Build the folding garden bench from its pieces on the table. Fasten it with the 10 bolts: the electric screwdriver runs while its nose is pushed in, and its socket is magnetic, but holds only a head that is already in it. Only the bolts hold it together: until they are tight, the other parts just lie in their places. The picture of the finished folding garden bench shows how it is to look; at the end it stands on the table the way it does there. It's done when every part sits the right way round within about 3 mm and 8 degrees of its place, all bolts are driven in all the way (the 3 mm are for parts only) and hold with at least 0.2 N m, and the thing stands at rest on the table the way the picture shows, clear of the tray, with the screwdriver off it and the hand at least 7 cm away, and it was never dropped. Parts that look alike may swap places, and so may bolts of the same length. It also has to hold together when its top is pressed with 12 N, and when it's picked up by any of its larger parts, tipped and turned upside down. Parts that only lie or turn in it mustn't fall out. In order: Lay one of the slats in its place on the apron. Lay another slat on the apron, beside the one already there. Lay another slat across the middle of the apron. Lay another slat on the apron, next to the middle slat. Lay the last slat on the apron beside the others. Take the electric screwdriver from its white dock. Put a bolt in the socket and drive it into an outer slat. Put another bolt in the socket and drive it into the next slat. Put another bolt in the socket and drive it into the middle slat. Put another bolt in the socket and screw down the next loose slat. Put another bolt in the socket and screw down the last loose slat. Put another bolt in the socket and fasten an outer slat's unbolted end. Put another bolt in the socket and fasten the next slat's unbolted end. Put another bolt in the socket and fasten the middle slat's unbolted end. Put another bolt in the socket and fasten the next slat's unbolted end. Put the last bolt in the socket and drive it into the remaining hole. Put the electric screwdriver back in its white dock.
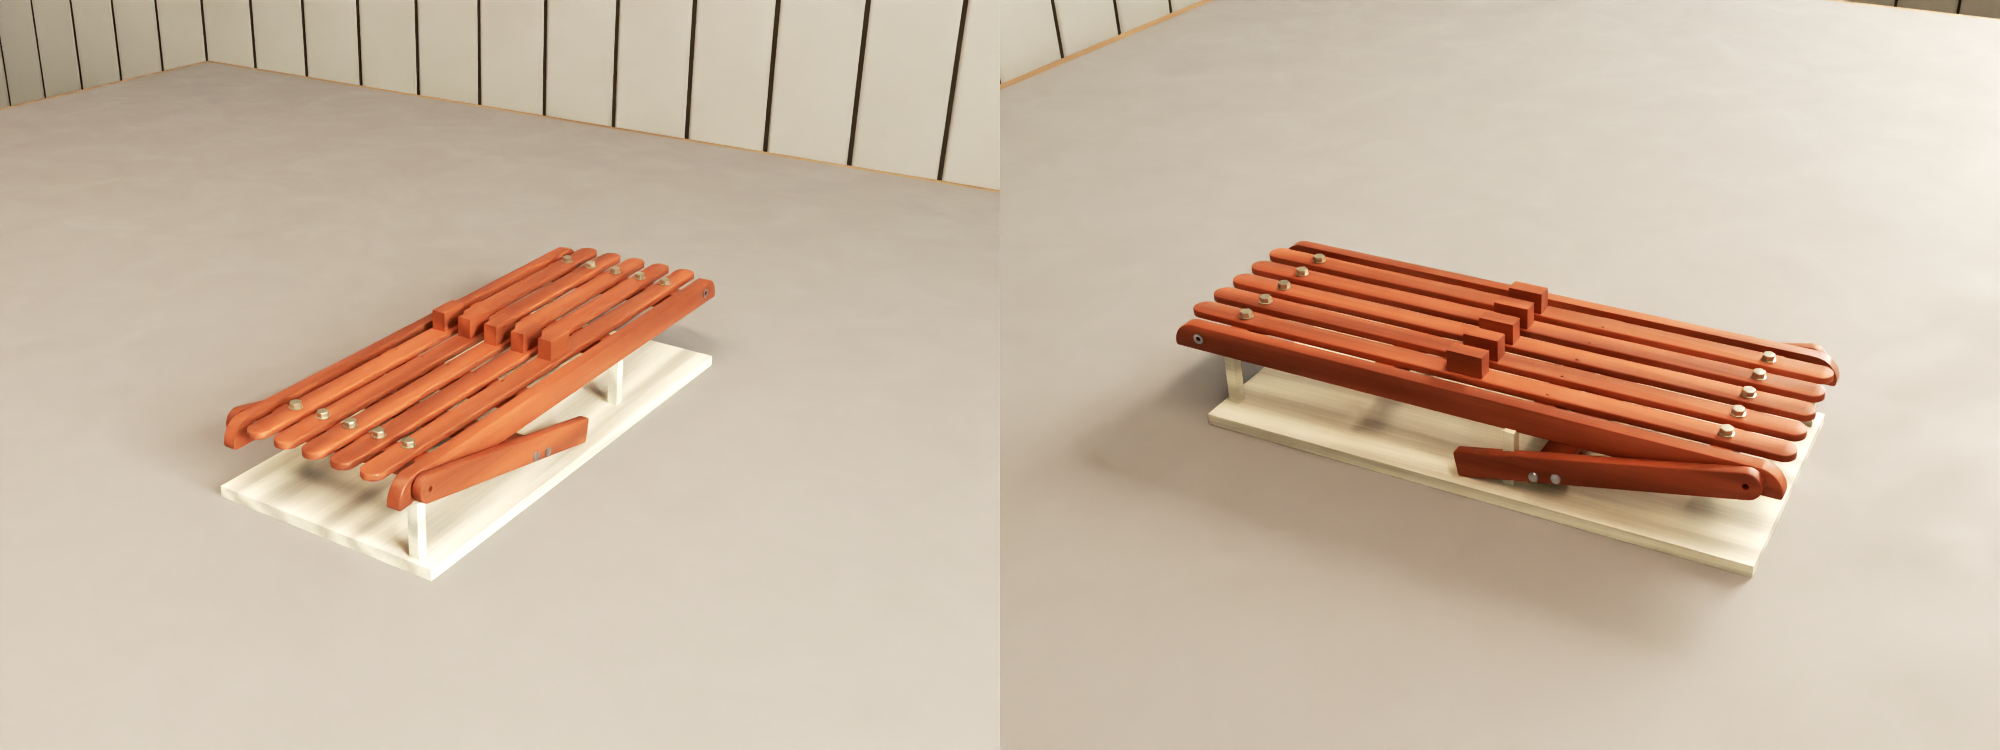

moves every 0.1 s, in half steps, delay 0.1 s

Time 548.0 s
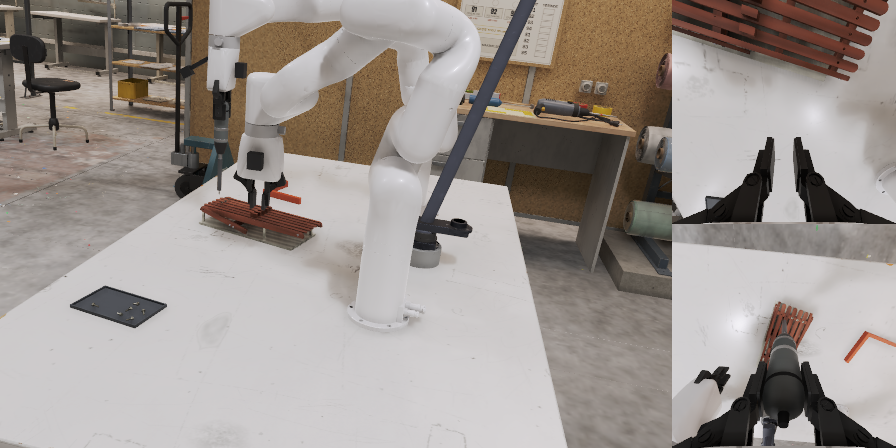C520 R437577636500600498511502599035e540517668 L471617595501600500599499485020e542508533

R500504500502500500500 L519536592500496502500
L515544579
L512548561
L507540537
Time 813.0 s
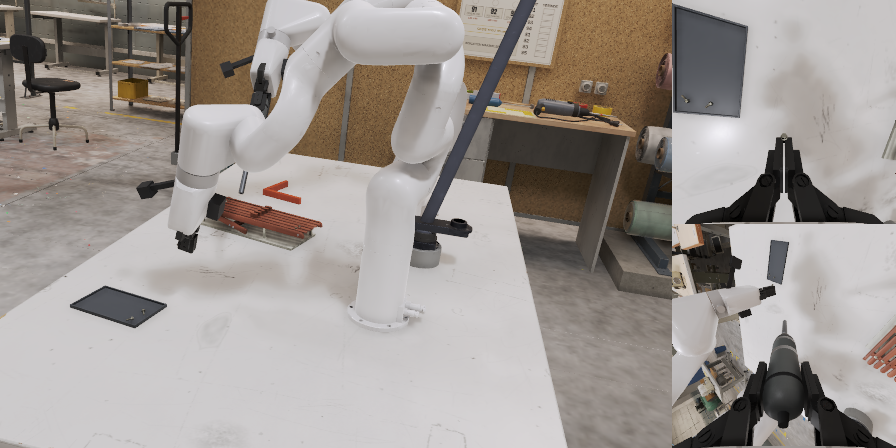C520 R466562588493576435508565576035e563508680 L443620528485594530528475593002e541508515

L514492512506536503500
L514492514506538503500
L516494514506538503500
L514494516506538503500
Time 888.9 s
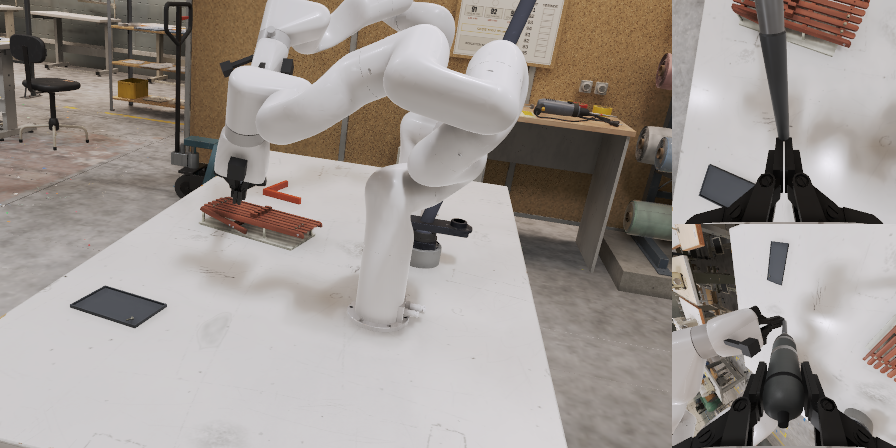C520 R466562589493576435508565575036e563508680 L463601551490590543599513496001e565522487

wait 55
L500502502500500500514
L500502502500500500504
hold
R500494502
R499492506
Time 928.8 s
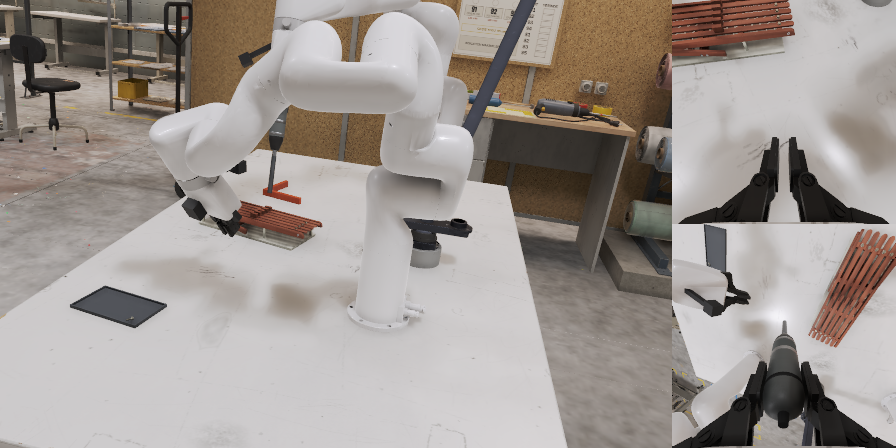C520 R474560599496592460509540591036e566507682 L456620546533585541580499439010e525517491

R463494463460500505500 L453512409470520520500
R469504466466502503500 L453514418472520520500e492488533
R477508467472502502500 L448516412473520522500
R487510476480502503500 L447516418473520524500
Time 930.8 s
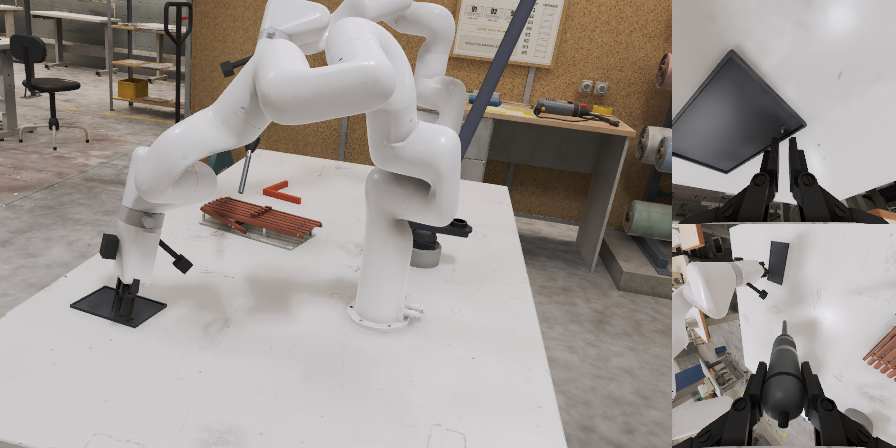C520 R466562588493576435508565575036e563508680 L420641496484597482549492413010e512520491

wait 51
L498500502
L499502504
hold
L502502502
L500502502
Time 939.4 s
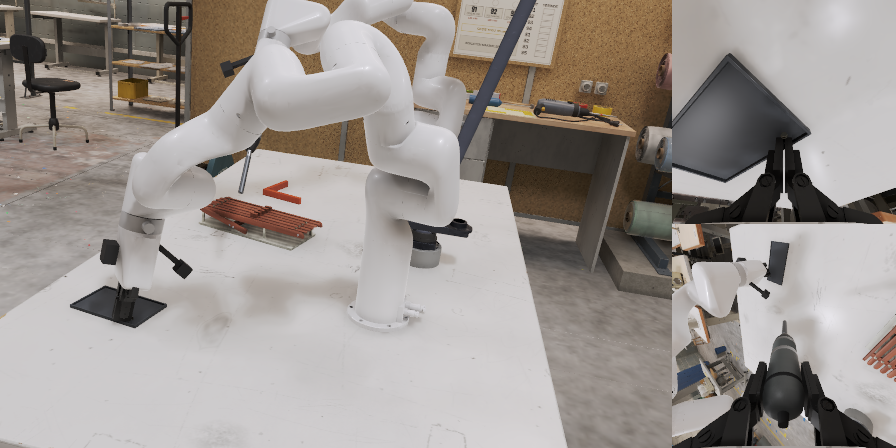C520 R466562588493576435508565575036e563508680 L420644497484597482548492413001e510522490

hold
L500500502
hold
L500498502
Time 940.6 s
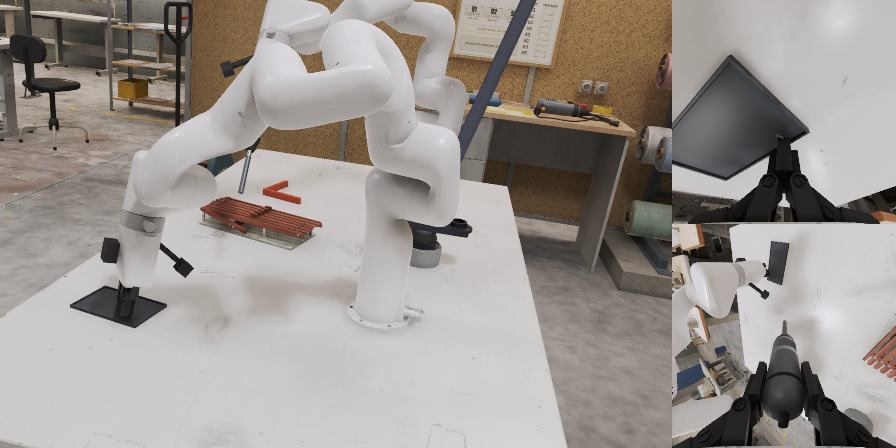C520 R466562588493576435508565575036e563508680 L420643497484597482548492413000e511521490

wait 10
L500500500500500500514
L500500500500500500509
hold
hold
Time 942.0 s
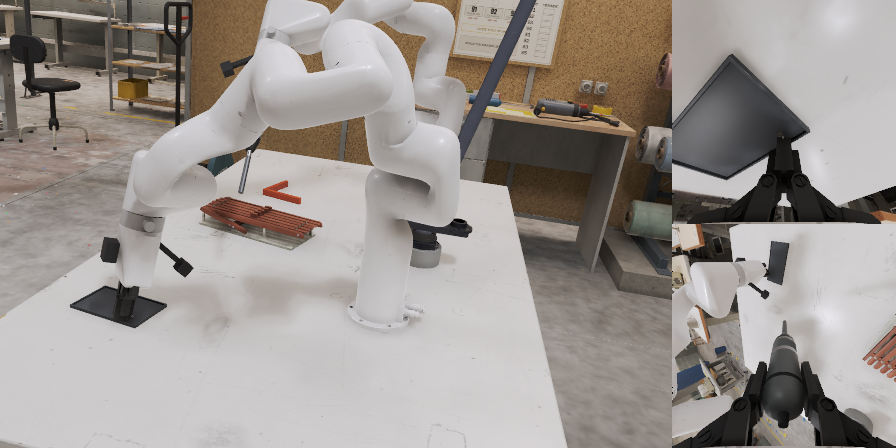C520 R466562588493576435508565575036e563508680 L420643497484597482548492413008e511521490

hold
L500498500
L500494500
L500488500
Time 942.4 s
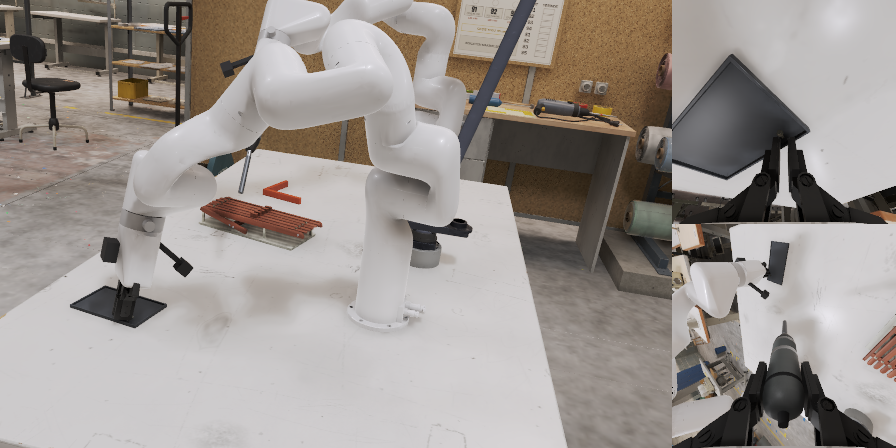C520 R466562588493576435508565575036e563508680 L420642497484597482548492413008e511521490

L500486500
L498488500
hold
L498500500
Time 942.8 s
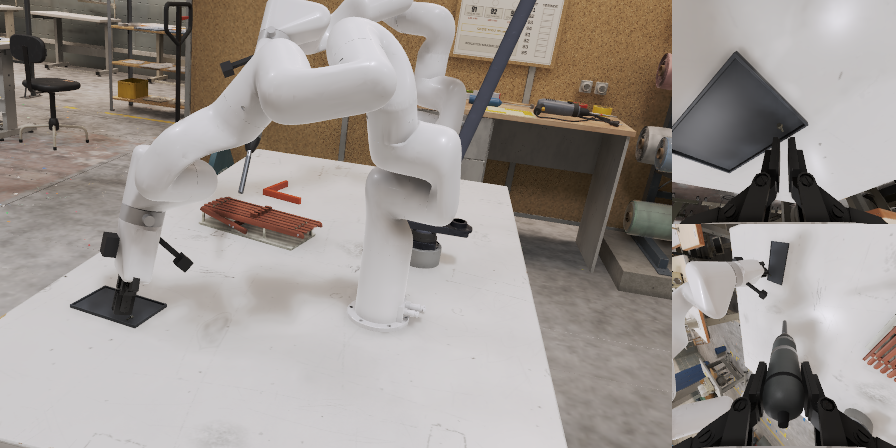C520 R466562588493576435508565575036e563508680 L420640497484597482548492413008e512520491

L502506500
hold
hold
L498500500
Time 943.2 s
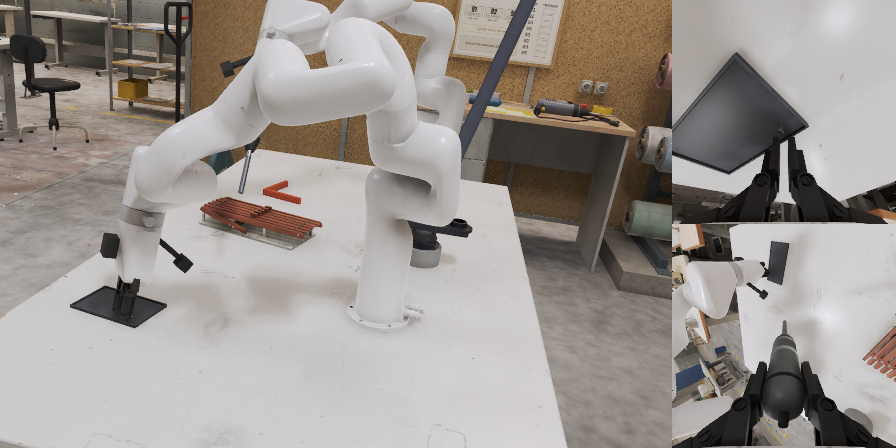C520 R466562588493576435508565575036e563508680 L420641497484597482548492413008e512521491

hold
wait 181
L502498502
L503494506500498500500
L504482512500492500500
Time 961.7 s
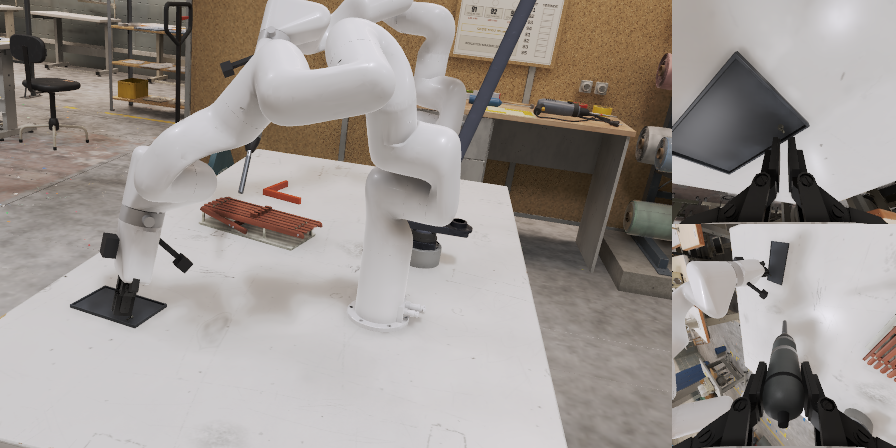C520 R466562588493576435508565575036e563508680 L421640498484597482548492413008e512520491

L509464523500486502500
L515442534501480504500e534462560
L518422544499474506500
L520412546499470506500
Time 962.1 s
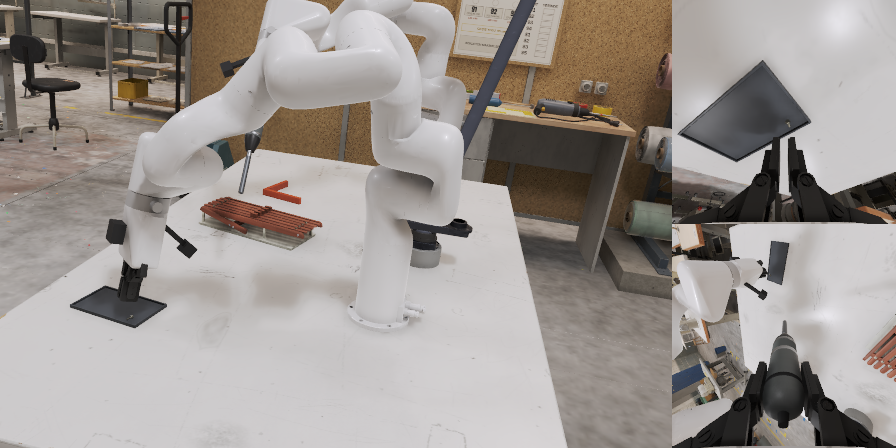C520 R466562588493576435508565575036e563508680 L423629504483597480561494421008e519513503

L523424539501468504500
L519452522501468504500e535482643
L508492501499468504500
L497520474499466506500
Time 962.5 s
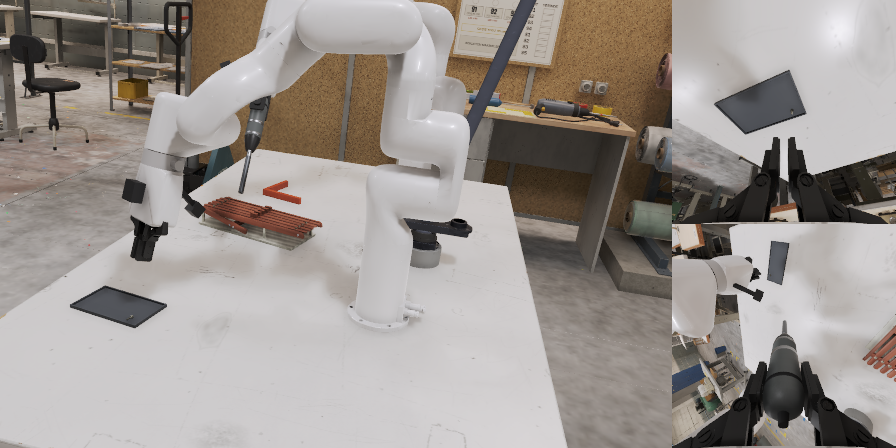C520 R466562588493576435508565575036e563508680 L427618510485596476575495434008e527508525

L486554454499468508500
R500498500 L479576448499470506500
L482584454499474504500
L484572460497480505500
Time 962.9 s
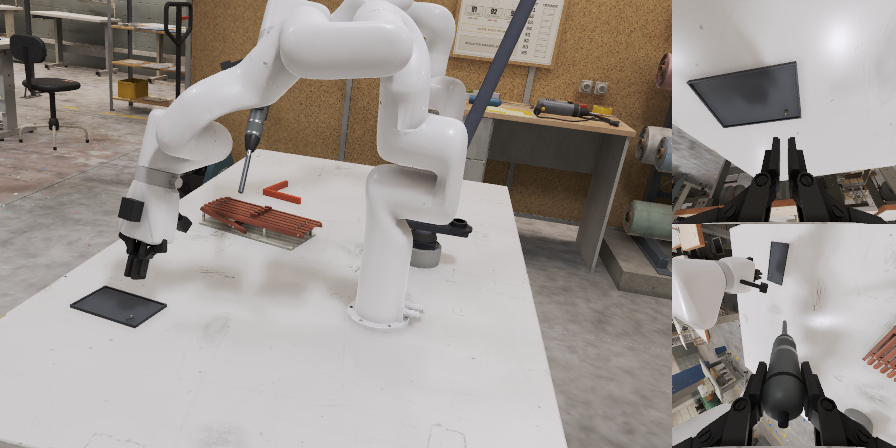C520 R466562589492576435508565575036e563508680 L423630501487595472589499454008e516515500

L491554477498488502500
L494534487498494502500
R500498502 L495516495498498502500
L500508500
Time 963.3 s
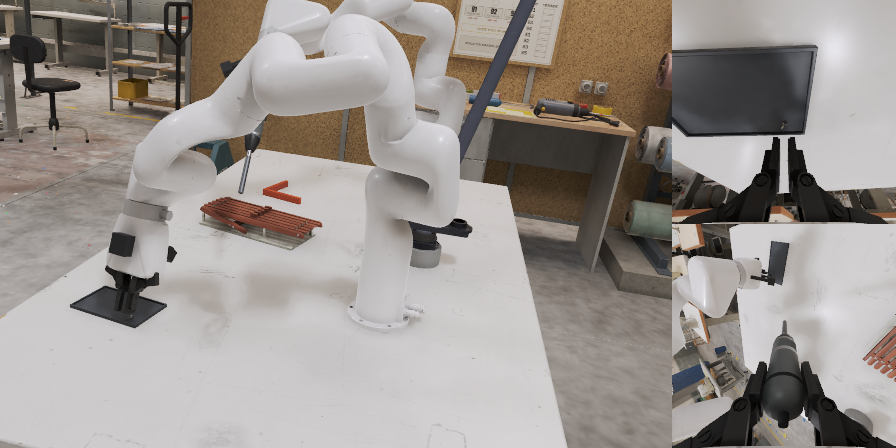C520 R466562588493576435508565575036e563508680 L422640496487594470592500461008e510520494

hold
hold
hold
hold
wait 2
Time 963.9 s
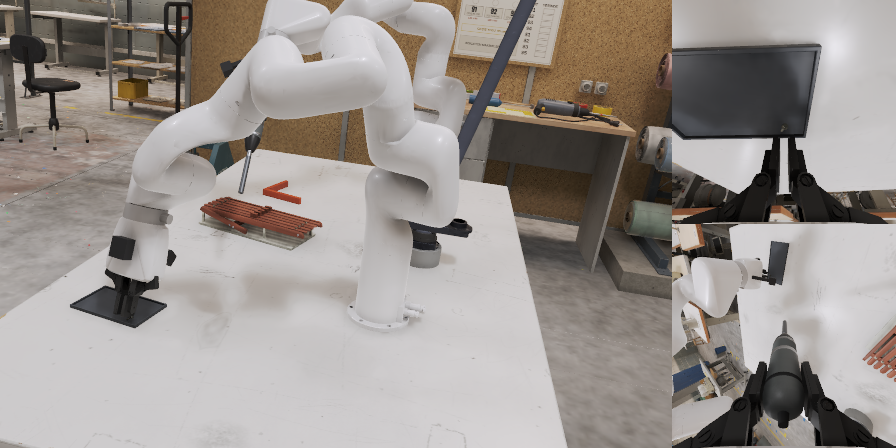C520 R466562588493576435508565575036e563508680 L422641496487594470592500461008e510520494

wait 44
L498502502500506500500
L498502502500514500500
L498504502500522500500
L498502502500524500500
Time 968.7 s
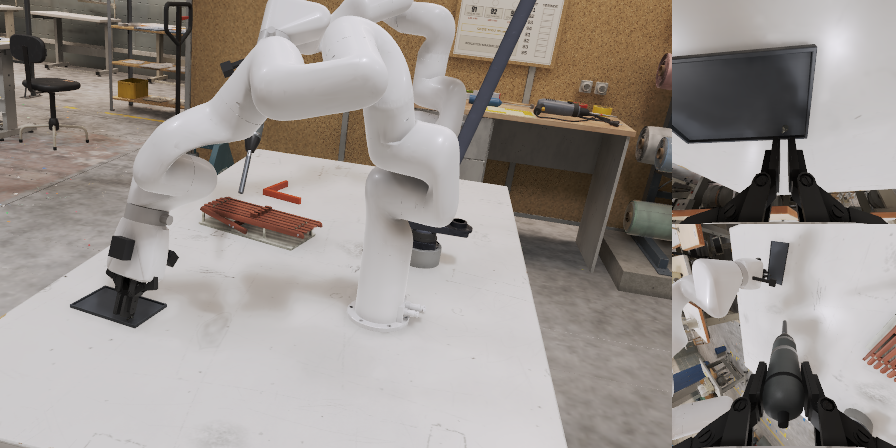C520 R466562588493576435508565575036e563508680 L421641496484594471587500451008e511520493

L499504504500518500500
L500504500
L500506500
L500506500
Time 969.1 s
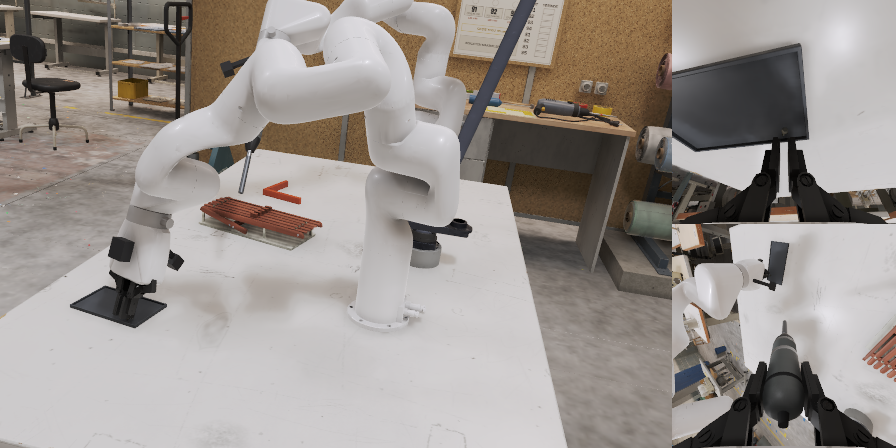C520 R466562588493576435508565575036e563508680 L421642497482594472584500446008e511520492

L500506500
L500506498
L500506500
L500504500
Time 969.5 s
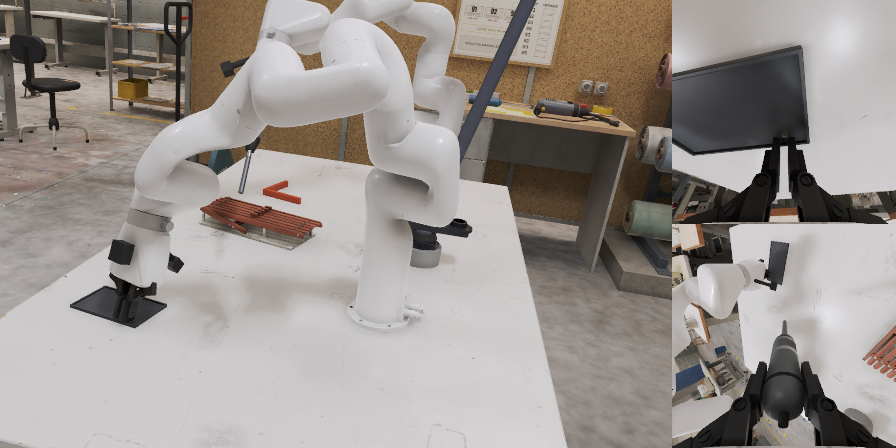C520 R466562589493576435508565575036e563508680 L421643496482594472584500446008e510521492

L500504500
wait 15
L500502502500500500495
hold
hold
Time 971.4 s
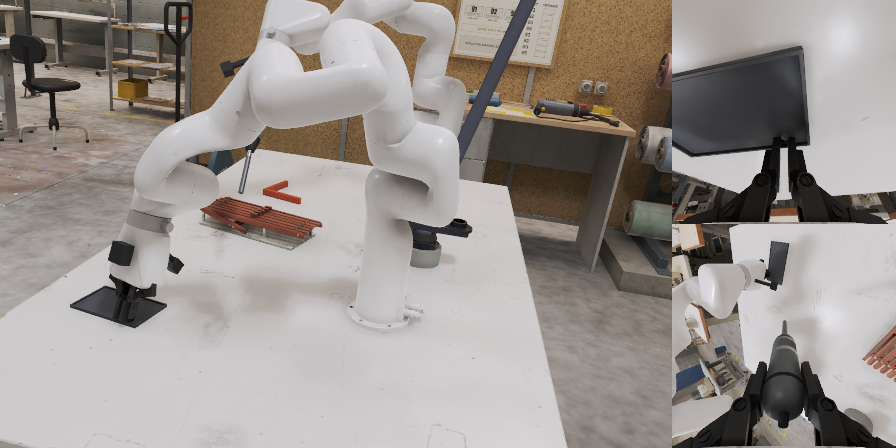C520 R466562589493576435508565575036e563508680 L421643496482594472584500446008e510521491

hold
hold
hold
hold
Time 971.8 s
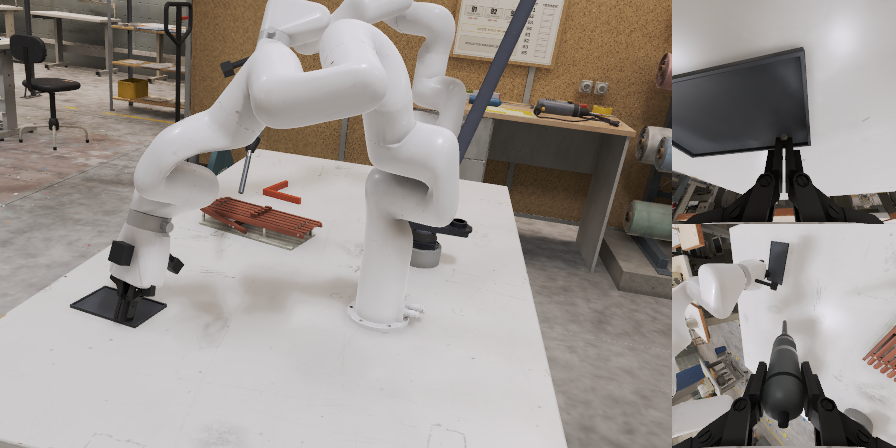C520 R466562589493576435508565575036e563508680 L421644497482594472584500446002e510521491

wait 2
L500500500
hold
L500496500
L500492498e503494510
L498488498
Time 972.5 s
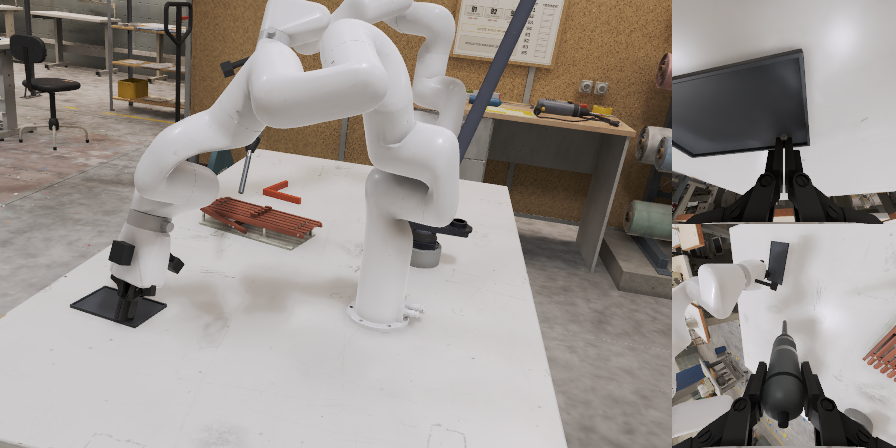C520 R466562589493576435508565575036e563508680 L421643497482594472584500446002e510521492

L500488500
L500488500
L500490500
hold
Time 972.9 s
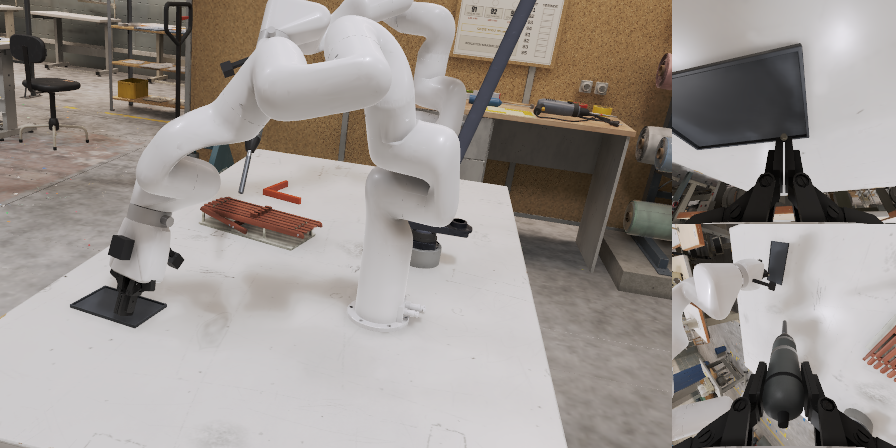C520 R466562588493576435508565575036e563508680 L421641496482594472584500446002e511520494

hold
hold
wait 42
L500498500
L498494500502500500500
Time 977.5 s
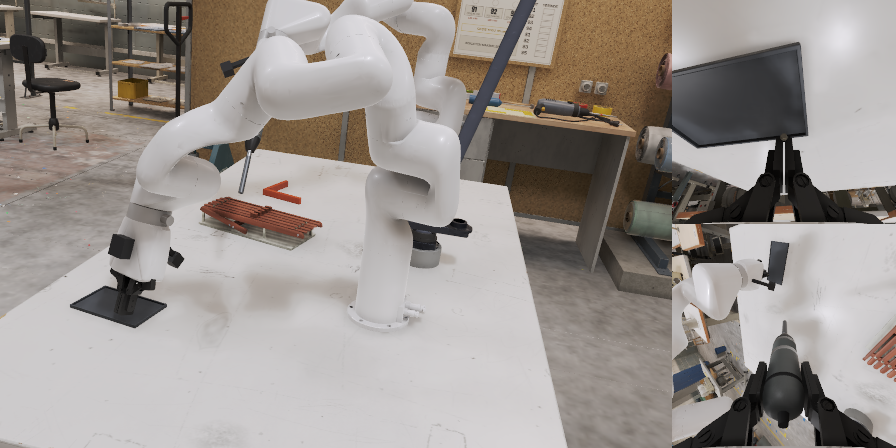C520 R466562588493576435508565575036e563508680 L421640497482594472584500446002e512519494

L499484504504498497500
L498466512506494497500
L502446528511490494500
L508430543517484492500
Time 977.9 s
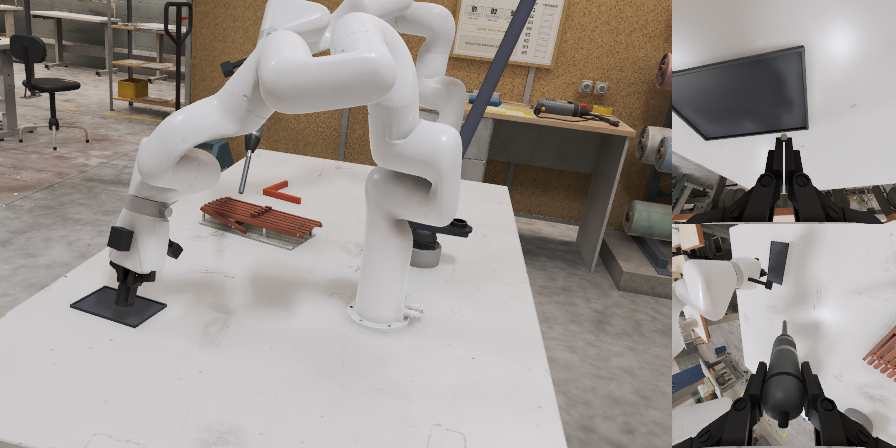C520 R466562588493576435508565575036e563508680 L422632501486596477587501451002e515517496

L518424556523480491500e542470541
L528428571525478491500
L541438577527478490500
L553450582529478490500e556486509
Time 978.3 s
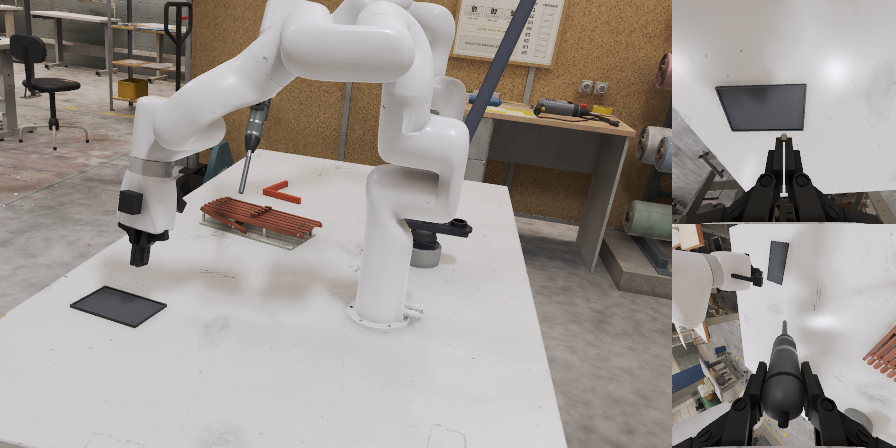C520 R466562588493576435508565575036e563508680 L427619513493599491593503464002e525511506

L565460580529478492500
R500498500 L577468576529476492500
L583476576529478494500
L586486569530478496500
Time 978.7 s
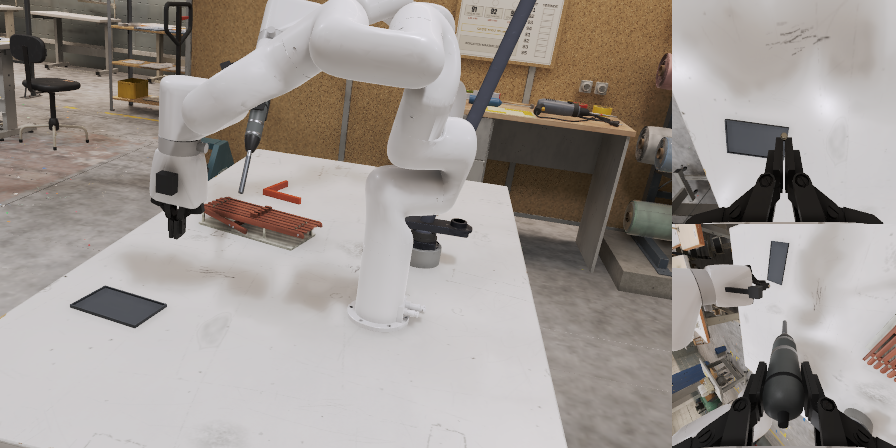C520 R466562588493576435508565575036e563508680 L444611532497599513598505482002e539513495

L586490565528478496500
L581490560526480498500e573544442
L569488551522484499500
L551486537516488500500
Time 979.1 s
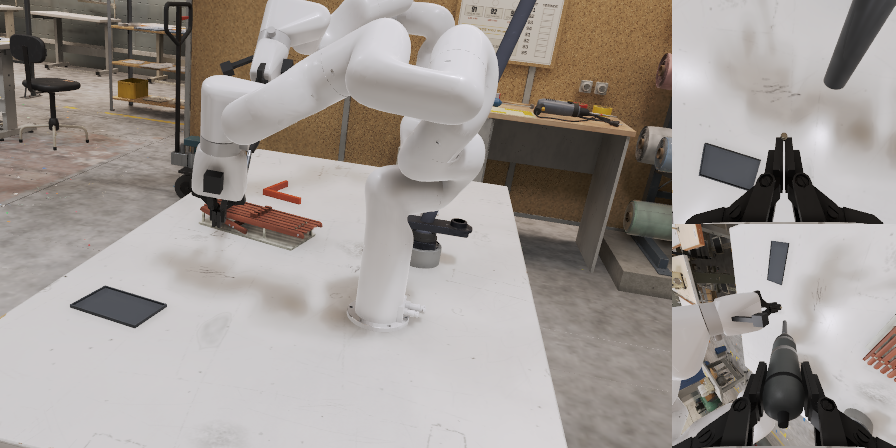C520 R466562588493576435508565575036e563508680 L458610542495596528600507496002e554521483

L530484528510492499500
L514488516
L505494507
hold
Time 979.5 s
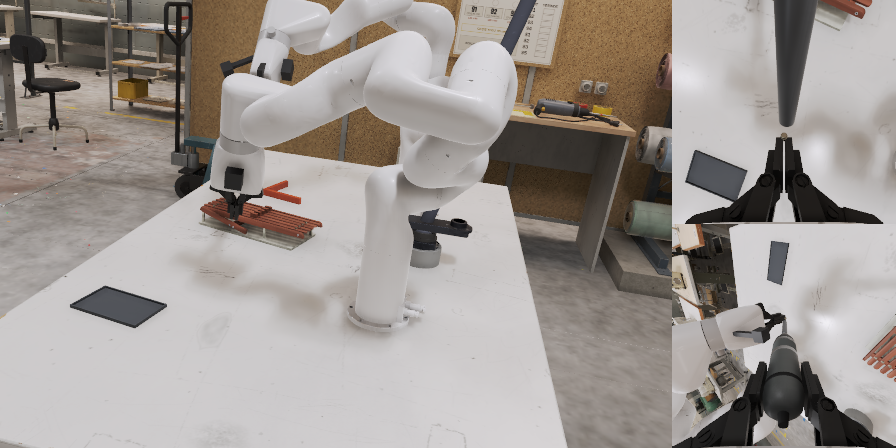C520 R466562588493576435508565575036e563508680 L462607546494595531600506499002e558524481

hold
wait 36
L500496502
L501488506
L501482510
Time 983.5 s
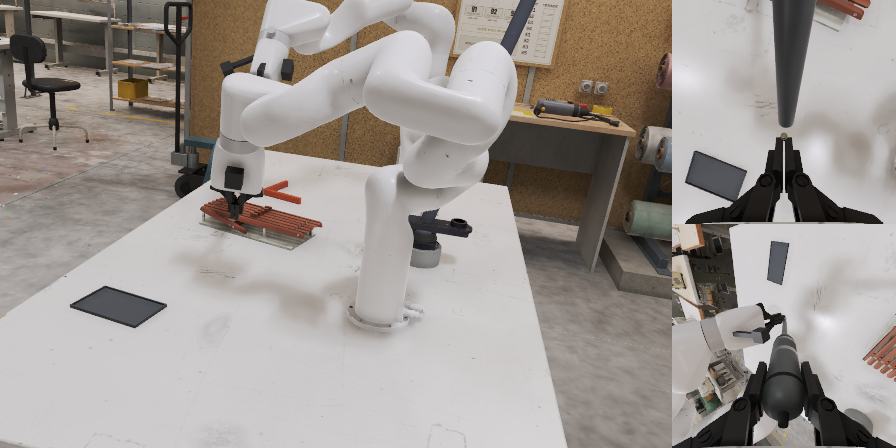C520 R466562588493576435508565575036e563508680 L462606547494595532600506499002e558524481

L502482514
L502484514502500500500
L502484512
L501486510
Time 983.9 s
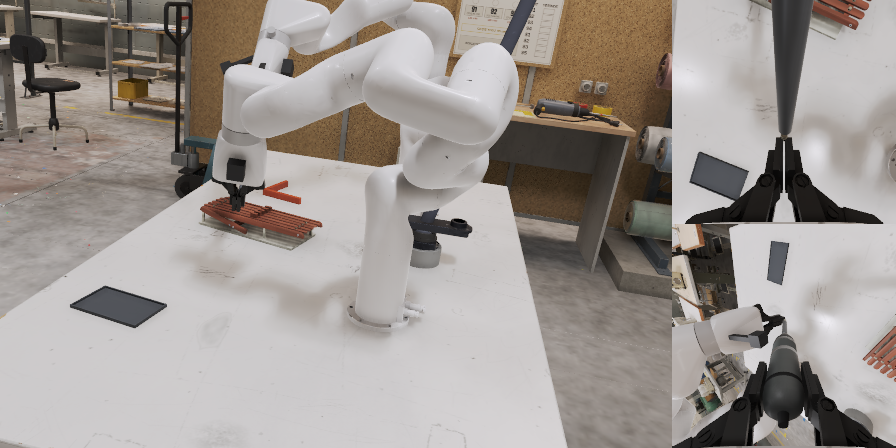C520 R466562588493576435508565575036e563508680 L463603549494595532600506500002e559524480

L501488510
L501492506
L501492504
L501494504
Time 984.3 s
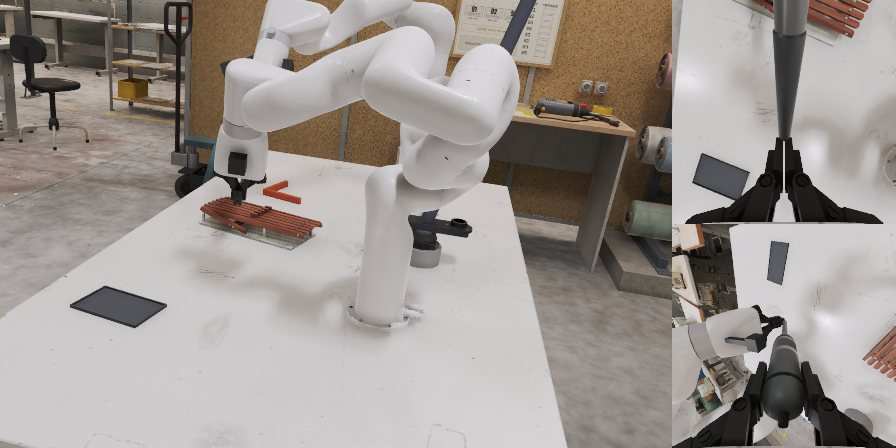C520 R466562588493576435508565575036e563508680 L463601551494594532600506500002e558524480

hold
hold
hold
hold
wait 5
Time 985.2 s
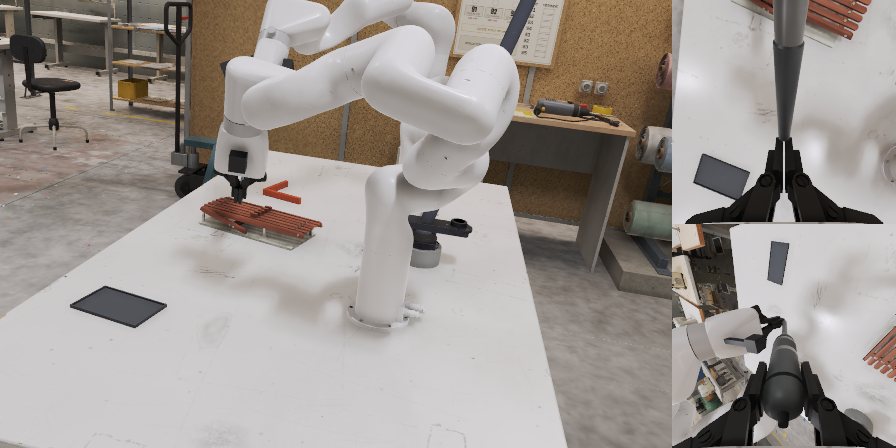C520 R466562588492576435508565575036e563508680 L463600551494595532600506500002e558524480

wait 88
L500502500500500500514
L500502500500500500504
hold
R500494502 L500502498
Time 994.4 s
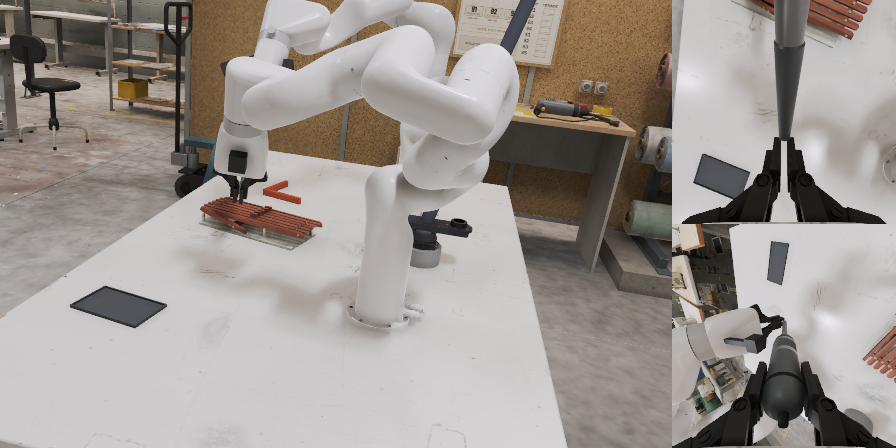C520 R466563588493576435508565576036e563508680 L463600551494595532600506500016e558524480

R501490506 L497506496
R504484516504500499500 L490516499504504499500
R512482529508500499500 L478528505510510499510
R524480541516500498500 L467534523516516498500
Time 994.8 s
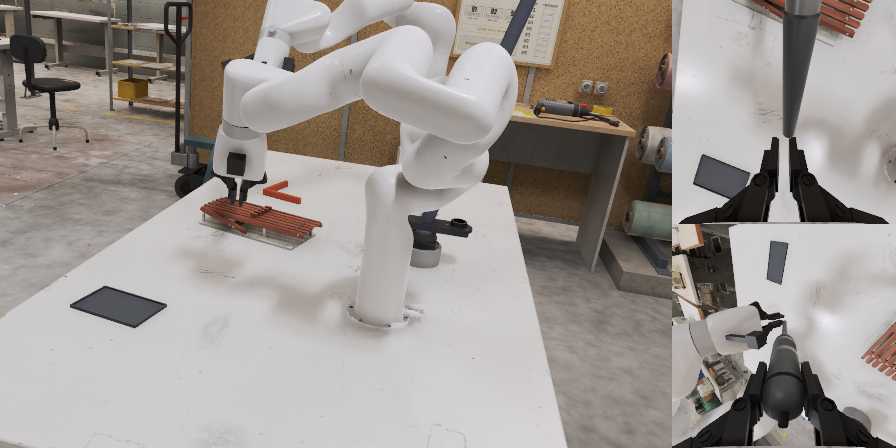C520 R467561591493578437508563577036e564508682 L461603551495594534600506497010e554523480

R540486555524500497500 L458538544520520495500e405486499
R554496559532500496500 L455536569524524495500
R563506562534500495500 L455526587525524493500
R571522561538500495500 L466518604527526492500
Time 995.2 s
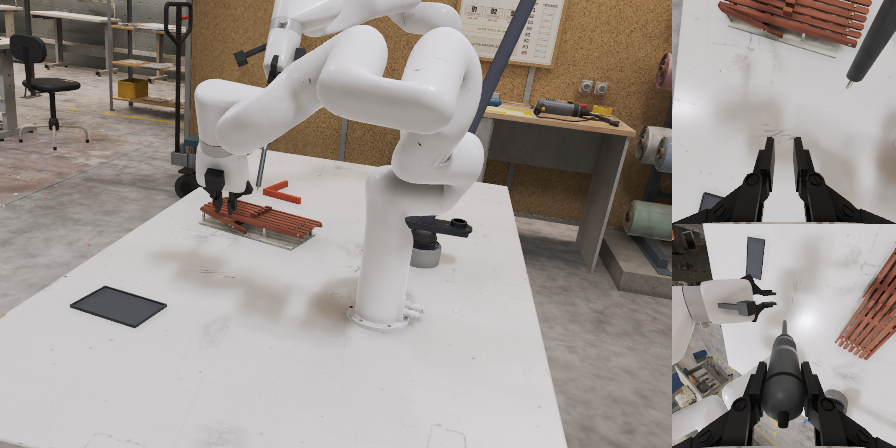C520 R476559602494588453510547588036e572507688 L453610562505588548598503483020e531521481

R569530559538500495500 L474512608525526491500
R568538553538500495500 L483510609523526491500
R566544552538500495500 L487510615523528491500
R556548541534500495500 L495516610517526492500
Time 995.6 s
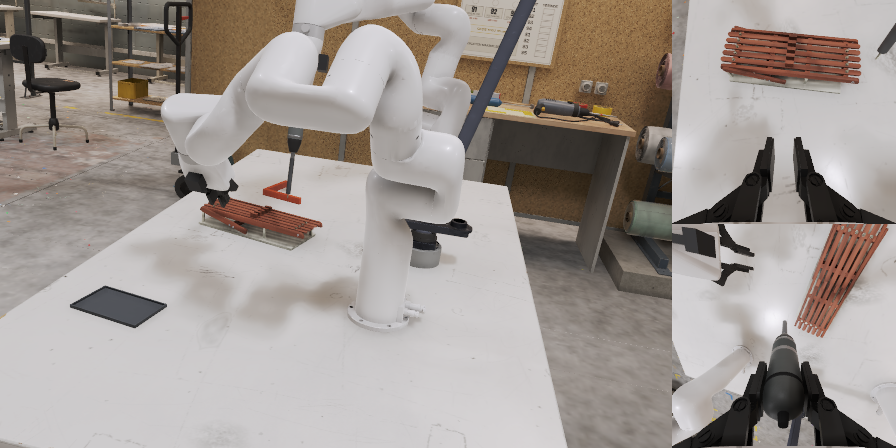C520 R492567615497598482511519598036e579508692 L447613587525576561592501461020e506528485

R543552535529500494500 L501516609513526492500
R530548524522500495500 L509518612507528495500
R516534512512500498500 L510526606502526500500
R507520505506500499500 L520532600500526502500
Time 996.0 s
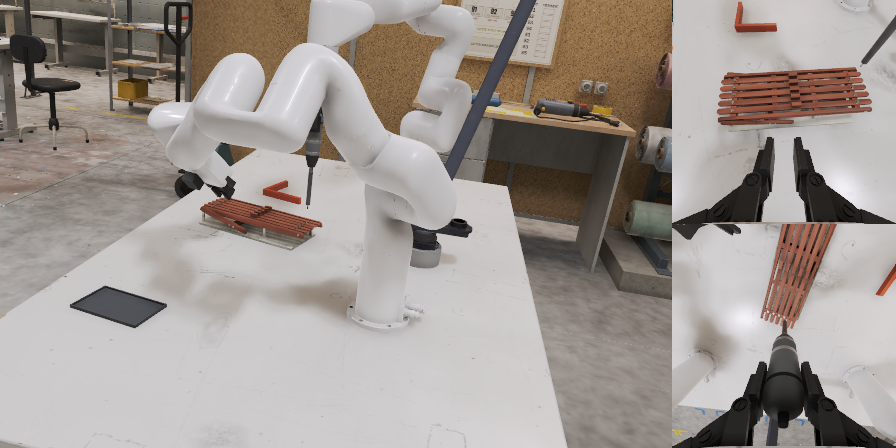C520 R498576621500600497512503599036e580508692 L448617607539571559584499446020e486537497

R502512502 L522542588500524500500
L518544560500518500500
L518542542500514502500
L509530521500508502500
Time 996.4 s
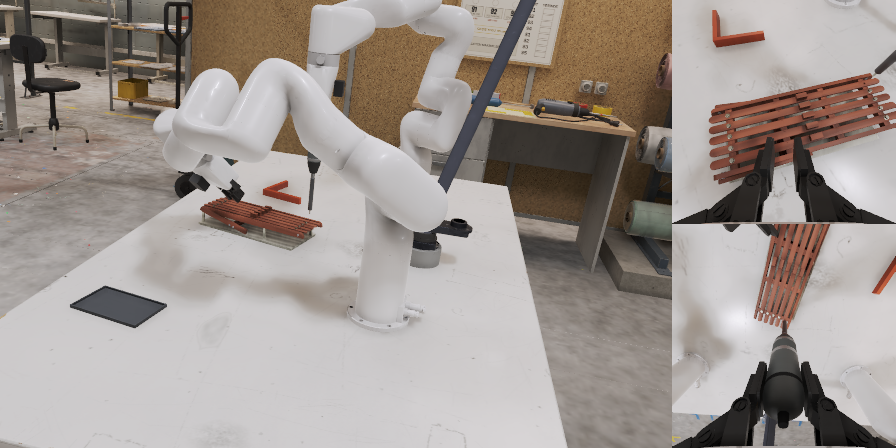C520 R499579621500600499512501599036e580508691 L452626624548571552573499432020e476546509

L505520507
L500512502
L502512502
L500512500
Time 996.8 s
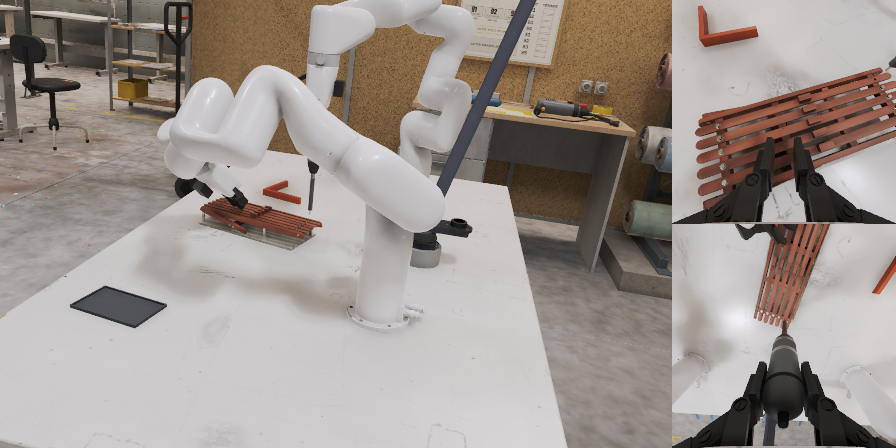C520 R499578621500600499512501599036e580508691 L453629625549571551572500431020e474548510

L500512500
L500510498
L502508500
L501508496
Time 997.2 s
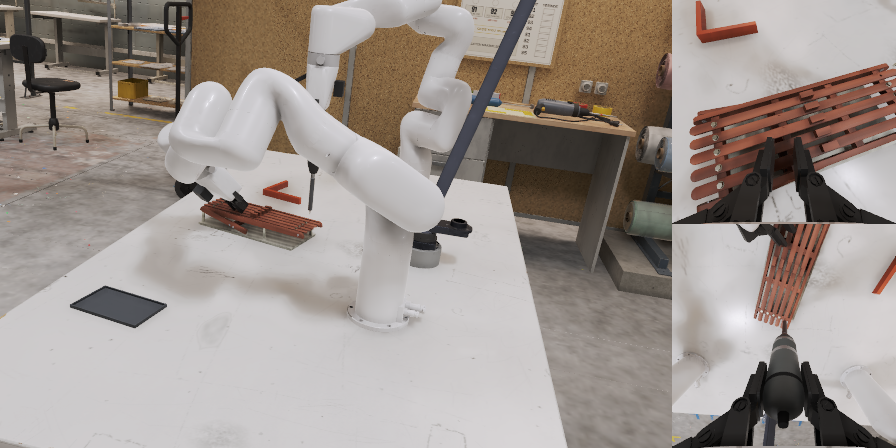C520 R499578621500600499512501599036e580508691 L453632626549571551572500431020e474548510

L503514495
L503514494
hold
hold
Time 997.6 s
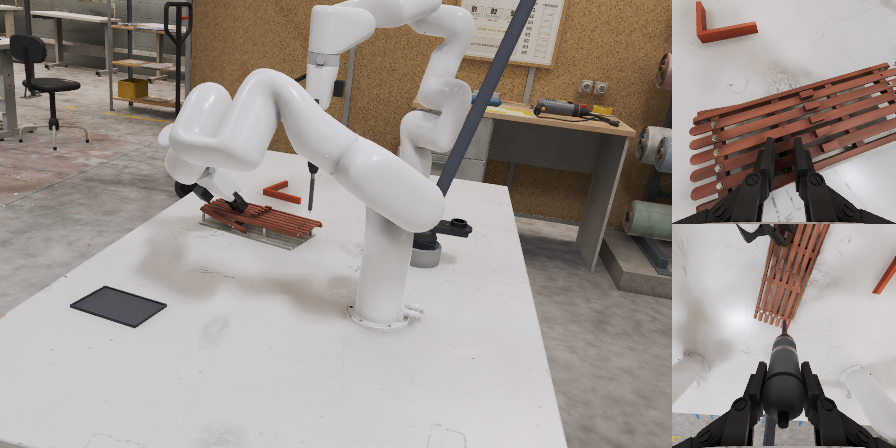C520 R499578621500600499512501599036e580508691 L453632625549571551572500431020e474549510

hold
hold
hold
hold
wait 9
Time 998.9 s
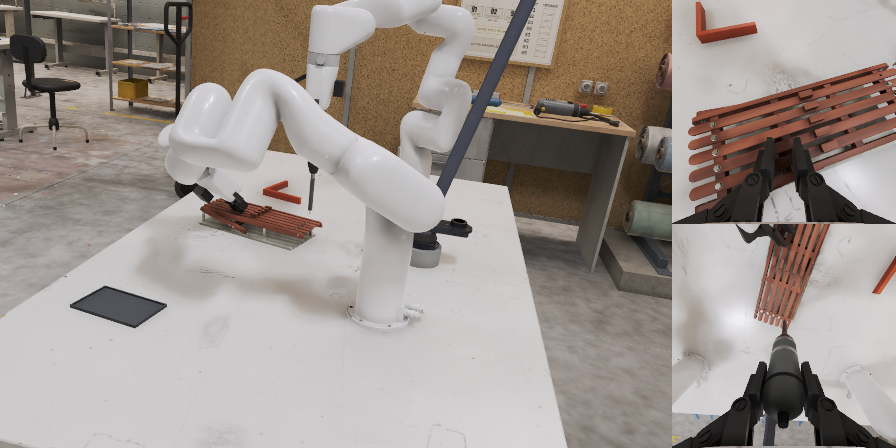C520 R499578621500600499512501599036e580508691 L453632625549570551572500431020e474549510

L501514496
hold
hold
hold
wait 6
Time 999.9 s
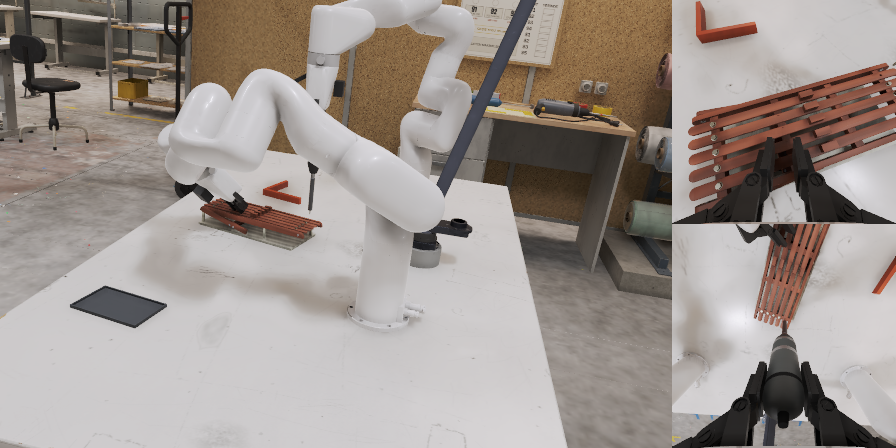C520 R499578621500600499512501599036e580508691 L453632625549570551572500431020e474549510

hold
hold
hold
hold
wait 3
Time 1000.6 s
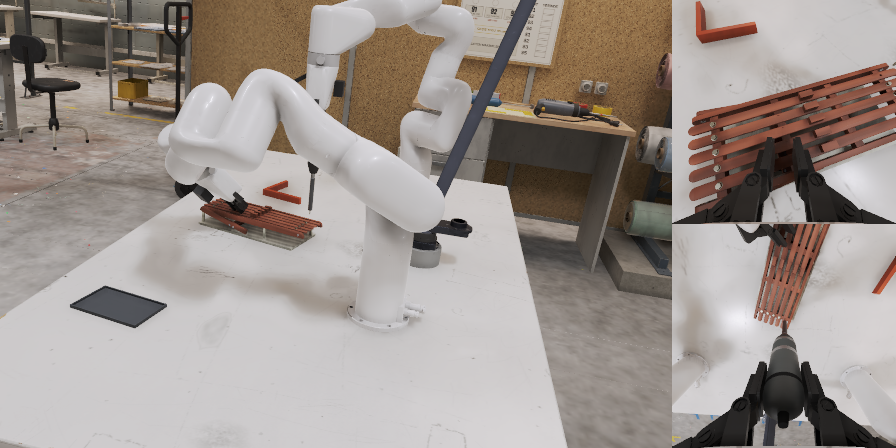C520 R499578621500600499512501599036e580508691 L453632625549570551572500431020e474549510

hold
hold
hold
hold
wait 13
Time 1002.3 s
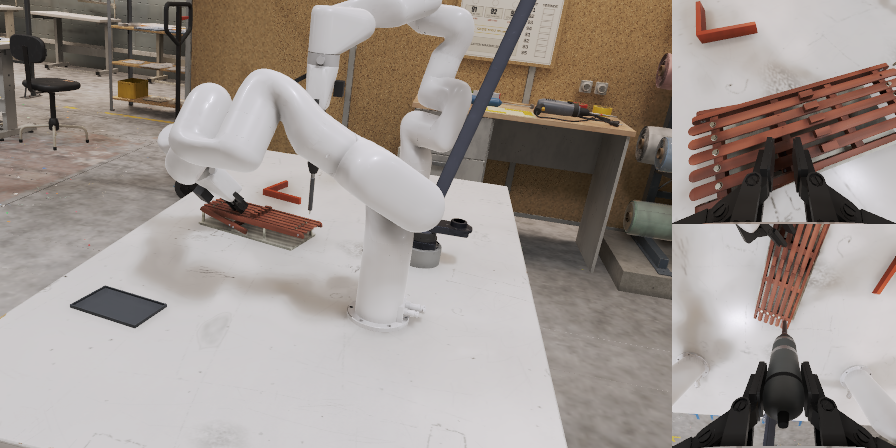C520 R499578621500600499512501599036e580508691 L453632625549570551572500431020e474549510

hold
hold
hold
hold
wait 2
